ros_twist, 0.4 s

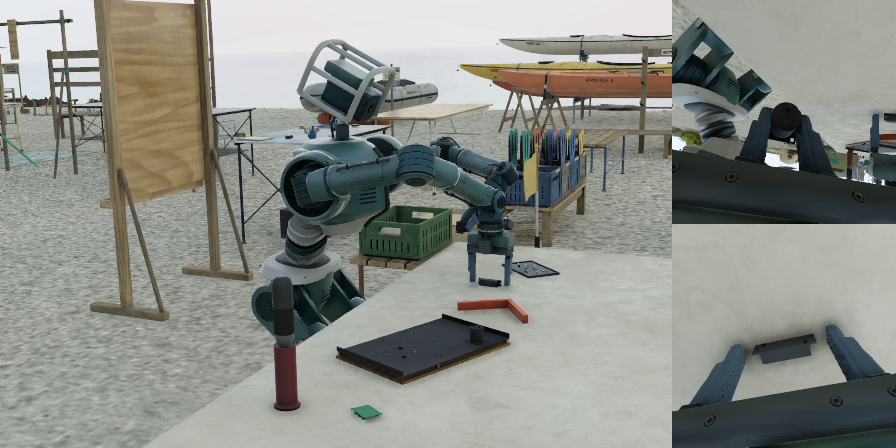R 453 -12 777, 0 0 -100, 100 -7 0, 84. L 304 240 860, -40 -63 -67, 84 -54 0, 26. Base. Camera 1066 -2110 1379, -44 87 -20, 90 45 -3

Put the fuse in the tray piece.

right_twist: {linear: {x: -0.001, y: 0.000, z: -0.004}, angular: {x: 0.00, y: 0.00, z: 0.00}}
right_gripper: {position: 0.084}
left_twist: {linear: {x: 0.000, y: 0.000, z: 0.000}, angular: {x: 0.00, y: 0.00, z: 0.00}}
left_gripper: {position: 0.000}
cmd_vel: {linear: {x: 0.000, y: 0.000}, angular: {z: 0.000}}
